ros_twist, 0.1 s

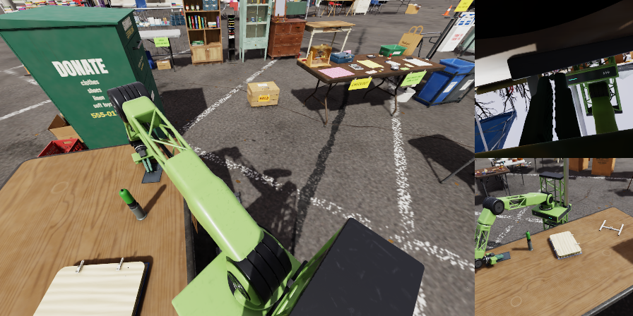R 809 33 19, -89 20 -41, -22 -97 1, 6. Base. Camera -1 138 790, 51 -49 -71, -70 -72 0

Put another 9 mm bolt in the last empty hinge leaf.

twist: {linear: {x: -0.011, y: 0.064, z: 0.060}, angular: {x: -0.26, y: -0.50, z: -0.23}}
gripper: {position: 0.000}
cmd_vel: {linear: {x: 0.000, y: 0.000}, angular: {z: 0.00}}
